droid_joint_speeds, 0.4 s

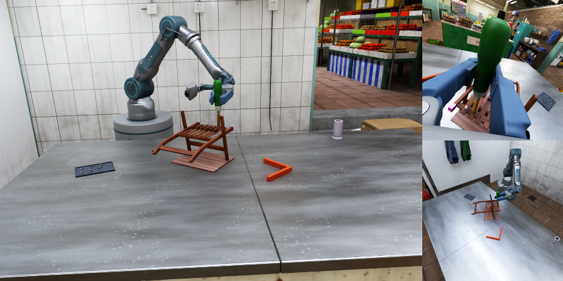R joints -55 35 103 -100 72 -42, 579 387 249, 96 -26 -12, -26 -97 0, 25. Torso joints 54. Base. Camera 1924 324 534, -95 3 -32, 5 100 -3

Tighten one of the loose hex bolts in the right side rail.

[0.15, -0.09, -0.18, 0.43, -0.47, -0.46, 1.00, 0.000, 0.000, 0.000, 0.000]
